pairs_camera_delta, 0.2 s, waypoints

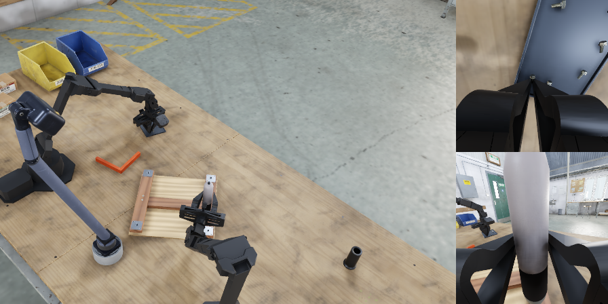R -67 147 1493, 19 -67 72, 98 20 -6, 32. L -355 -93 1972, -10 72 69, 71 -43 56, 2. Camera 1339, 10 -72 -69

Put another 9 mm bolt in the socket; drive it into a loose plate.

R: position x=+0 y=+0 z=+0 rotation rx=-0.2 ry=+0.1 rz=-0.1 grip=-10 | L: position x=+0 y=+0 z=+0 rotation rx=+0.0 ry=+0.1 rz=+0.0 grip=-2
